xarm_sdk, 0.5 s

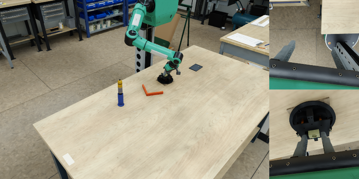R 507 -384 76, -47 9 -88, -18 -98 0, 35. L 337 475 407, 0 0 -100, -19 -98 0, 92. Base. Camera 1387 -1555 960, -59 55 -59, 68 73 0
right.set_servo_cartesian([506.6, -383.7, 75.5, -179.9, 28.6, -10.6])
right.set_gripper_position(270)
left.set_servo_cartesian([336.7, 474.5, 406.8, 179.8, -0.1, -11.1])
left.set_gripper_position(714)
base.move(0.0, 0.0, 0.0)

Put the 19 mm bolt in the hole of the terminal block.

right.set_servo_cartesian([529.2, -387.8, 115.4, -179.9, 14.1, -10.5])
right.set_gripper_position(308)
left.set_servo_cartesian([336.7, 474.6, 406.8, 179.8, 0.0, -11.0])
base.move(0.0, 0.2, 0.0)
